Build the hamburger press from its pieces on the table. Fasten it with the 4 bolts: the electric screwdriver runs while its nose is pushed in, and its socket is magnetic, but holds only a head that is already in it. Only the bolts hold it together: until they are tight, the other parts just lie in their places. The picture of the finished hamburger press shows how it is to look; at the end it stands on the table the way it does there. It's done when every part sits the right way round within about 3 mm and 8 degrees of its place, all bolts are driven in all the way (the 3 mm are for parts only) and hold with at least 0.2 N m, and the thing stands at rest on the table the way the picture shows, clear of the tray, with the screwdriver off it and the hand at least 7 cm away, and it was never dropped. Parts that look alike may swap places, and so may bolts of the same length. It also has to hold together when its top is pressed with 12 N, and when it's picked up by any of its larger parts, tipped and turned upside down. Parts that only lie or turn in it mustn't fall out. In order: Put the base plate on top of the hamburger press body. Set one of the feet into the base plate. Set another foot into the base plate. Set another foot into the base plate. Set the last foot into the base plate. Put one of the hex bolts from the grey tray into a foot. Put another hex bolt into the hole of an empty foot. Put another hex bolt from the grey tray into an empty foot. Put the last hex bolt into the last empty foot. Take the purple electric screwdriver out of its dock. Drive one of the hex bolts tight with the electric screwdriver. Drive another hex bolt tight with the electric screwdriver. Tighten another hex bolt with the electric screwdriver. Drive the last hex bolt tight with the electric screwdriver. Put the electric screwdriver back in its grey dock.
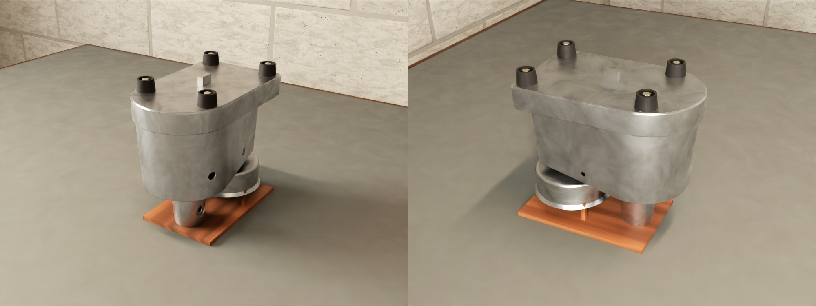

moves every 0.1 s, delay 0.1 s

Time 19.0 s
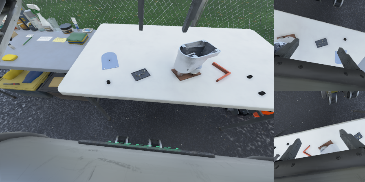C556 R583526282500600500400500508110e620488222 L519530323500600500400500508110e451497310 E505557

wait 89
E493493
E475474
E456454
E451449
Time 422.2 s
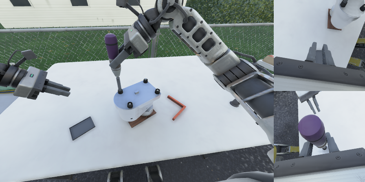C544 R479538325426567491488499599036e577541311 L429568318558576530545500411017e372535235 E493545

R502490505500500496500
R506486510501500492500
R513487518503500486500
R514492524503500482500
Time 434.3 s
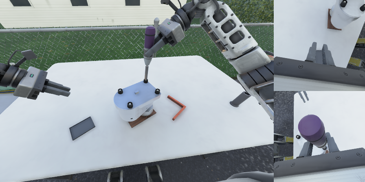C544 R509537344426567492488499599036e592539305 L429568318558576530545500411017e372536235 E493545

hold
hold
R499504500
hold
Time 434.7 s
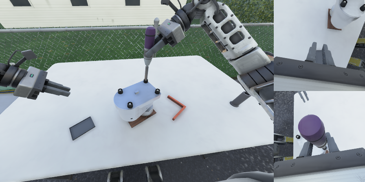C544 R509537344426566492488499599036e592539305 L429568318558576530545500411017e372536235 E493545

R499505500
hold
hold
hold
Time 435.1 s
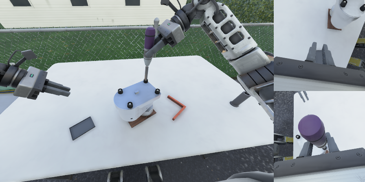C544 R509537344426567492488499599036e592540305 L429568318558576530545500411017e372536235 E493545

hold
hold
R499505500
hold
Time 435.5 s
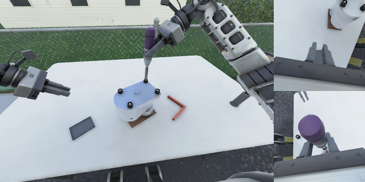C544 R509537344426567492488499599036e592540305 L429568318558576530545500411017e372536235 E493545

hold
hold
hold
R500504500
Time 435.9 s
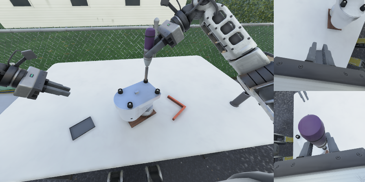C544 R509538344426567492488499599036e592540305 L429568318558576530545500411017e372536235 E493545

R500505500
hold
hold
hold
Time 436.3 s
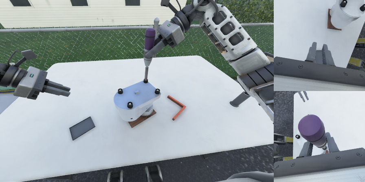C544 R509538344426566492488499599036e592540305 L429568318558576530545500411017e372536235 E493545

hold
R499504500
hold
hold
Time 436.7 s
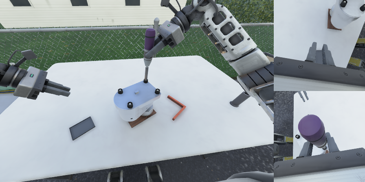C544 R509538344426566492488499599036e592540305 L429568318558576530545500411017e372536235 E493545

hold
hold
hold
R500504500
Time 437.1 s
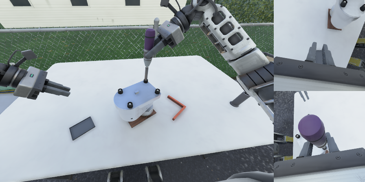C544 R509538344426567491487499599036e592540305 L429568318558576530545500411017e372535235 E493545

R500505500
hold
hold
R499505500
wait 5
Re498506500
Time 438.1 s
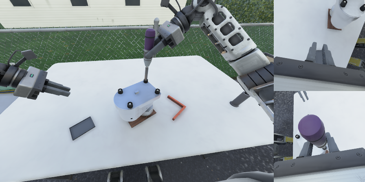C544 R509538344426566492488499599036e592540305 L429568318558576530545500411017e372536235 E493545

hold
hold
hold
hold
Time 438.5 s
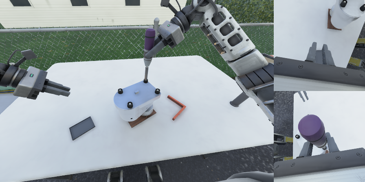C544 R509538344426566492488499599036e592541305 L429568318558576530545500411017e372535235 E493545

hold
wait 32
R499503500
R499500500
R500494500499501500500
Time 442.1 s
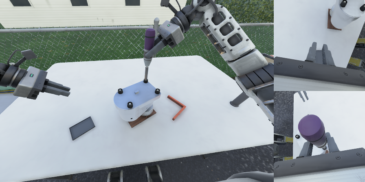C544 R509538344426567492488499599036e592541305 L429568318558576530545500411017e372535235 E493545

R502490501499503500500
R508486501500509500500
R517481502500515499500
R529486504500523498500
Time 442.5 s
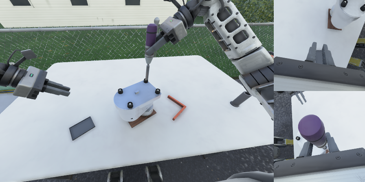C544 R512534344426567498497500600036e593539304 L429568318558576530545500411017e372535235 E493545

R537493506500529499500
R544498505500532499500
R548499504500532499500
R551500504499531499500
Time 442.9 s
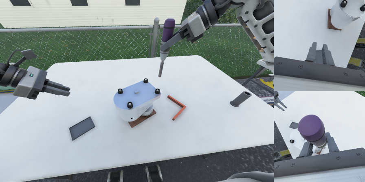C544 R528532347434569530540500591036e607537294 L429568318558576530545500411017e372535235 E493545

R552501504499531499500
R553502504499531499500
R554502503499531499500
R554503503499530499500
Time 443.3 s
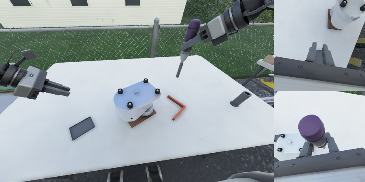C544 R552533349455570556578500563036e620534279 L429568318558576530545500411017e372535235 E493545

R554503502500529500500
R554503501500529500500
R555503500500529500500
R555503500500528500500
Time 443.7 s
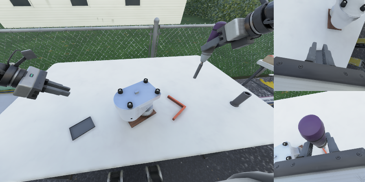C544 R576534350484570569597500523036e626530266 L429568318558576530545500411017e372535235 E493545

R555503499500527499500
R555504499500528499500
R555504498500528500500
R555504498500528500500
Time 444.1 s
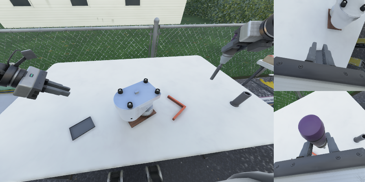C544 R600536350514570570598500481036e628528258 L429568318558576530545500411017e372535235 E493545

R554504497501527499500
R552505497501526499500
R552505496501526499500
R552507496501527499500
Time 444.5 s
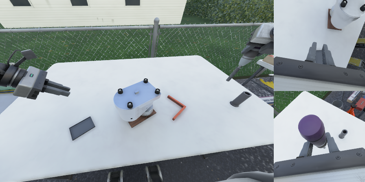C544 R624539349541570559582500443036e629527255 L429568318558576530545500411017e372535235 E493545

R553508496501527499500
R551510496500527499500
R549512496500526498500
R545516496501523498500
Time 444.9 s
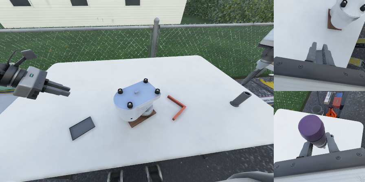C544 R647543347562568538553500415036e628530259 L429568318558576530545500411017e372535235 E493545

R540521496501520498500
R531526496500515499500e497504507
R521531498500510499500
R511535499500505499500
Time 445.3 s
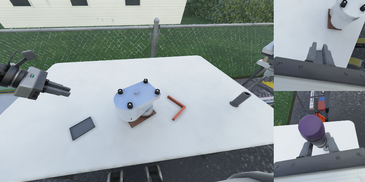C544 R663554345572567520527500404036e626534264 L429569318558576530545500411017e372536235 E493545

R504538500
R501537500
R499534499
R499530500
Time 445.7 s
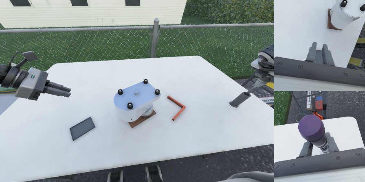C544 R666571345573566518525500403036e626536263 L429569318558576530545500411017e372536235 E493545

R499525500
R499519500
R499514499
R499511499
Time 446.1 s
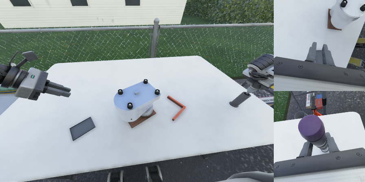C544 R665581346572566519525500403036e626538263 L429569318558576530545500411017e372536235 E493545

R500509500
R500506500
R499505500
R499503500
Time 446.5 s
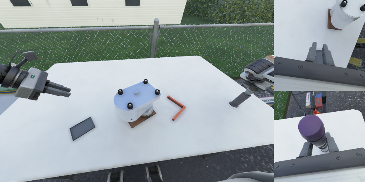C544 R666585345572566519525500403036e626539264 L429569318558576530545500411017e372536235 E493545

R500501500
hold
R499499500
hold
hold
R499499500
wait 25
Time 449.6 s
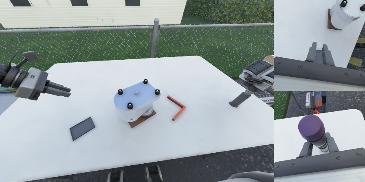C544 R666586345573566518525499403036e626539264 L429569318558576530545500411017e372536235 E493545

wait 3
R499500500500500501524
hold
R500500500500501500500
hold
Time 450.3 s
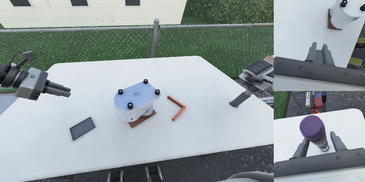C544 R665586346572567518525500403060e626539264 L429569318558576530545500411017e372536235 E493545

R500500500500500500500
R500500499
hold
R498498499
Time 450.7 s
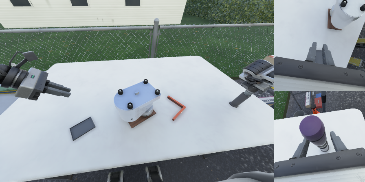C544 R666586345572567518525500403060e626539264 L429569318558576530545500411017e372536235 E493545

R494495499
R488489498
R483484496
R480481495
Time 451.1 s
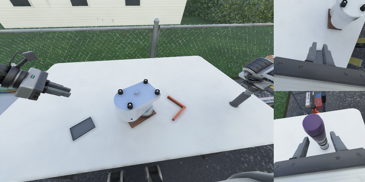C544 R662583345572567518525500403060e626539263 L429569318558576530545500411017e372536235 E493545

R479481495
R483485496
R489489496
R495495498
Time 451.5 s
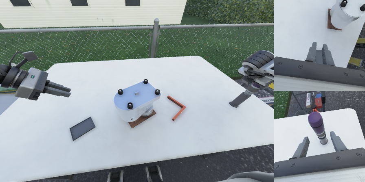C544 R654575343572566518525500403060e627536262 L429569318558576530545500411017e372536235 E493545

R498499500
hold
R500500500
hold
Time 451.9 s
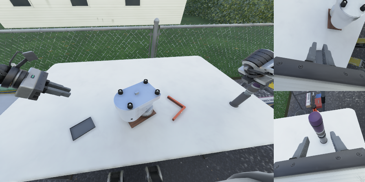C544 R653575342572567518525500403060e627536261 L429569318558576530545500411017e372536235 E493545

hold
hold
hold
hold
